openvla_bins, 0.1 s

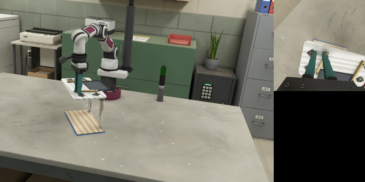R -270 -2 1379, -9 94 33, -56 -32 76, 19. Camera 669, 9 -94 -32

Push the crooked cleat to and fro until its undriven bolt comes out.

128 128 128 128 128 128 89
